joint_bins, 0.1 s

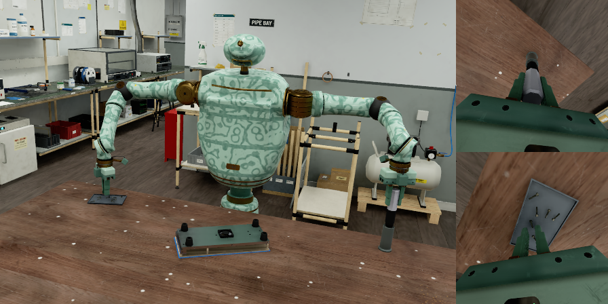R joints 8 90 -47 100 94 -53 65, 283 -532 794, 0 0 -100, 60 80 0, 14. L joints 90 107 -99 97 116 -90 37, 262 628 949, 0 1 -100, -36 93 1, 29. Torso joints 349. Base. Camera 1757 454 1515, -92 -27 -29, -30 95 5

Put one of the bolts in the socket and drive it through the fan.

128 127 128 127 127 128 128 24 128 128 128 128 128 128 128 45 128 128 128 128
